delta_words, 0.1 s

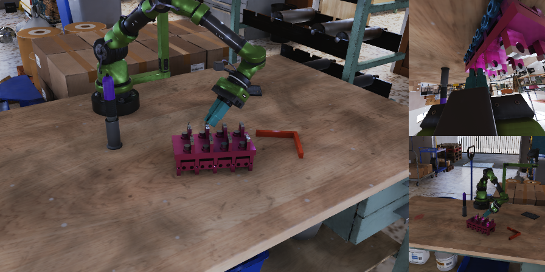R 31 521 1008, -56 73 -40, 62 5 -78, 6. Camera 631, 1 49 87, 100 -2 0

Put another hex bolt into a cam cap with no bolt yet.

R down 1 open 15
